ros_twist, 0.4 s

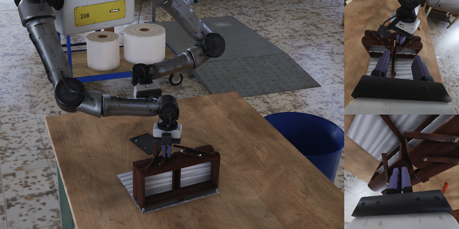R 467 37 180, 0 0 -100, 65 76 0, 6. L 309 85 273, 90 -26 -36, -27 -96 0, 54. Base. Camera 1778 -906 1174, -71 52 -46, 58 81 2

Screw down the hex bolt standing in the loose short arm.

right_twist: {linear: {x: 0.000, y: -0.001, z: 0.000}, angular: {x: 0.00, y: 0.00, z: -1.66}}
right_gripper: {position: 0.020}
left_twist: {linear: {x: 0.000, y: 0.000, z: 0.000}, angular: {x: 0.00, y: 0.00, z: 0.00}}
left_gripper: {position: 0.054}
cmd_vel: {linear: {x: 0.000, y: 0.000}, angular: {z: 0.000}}
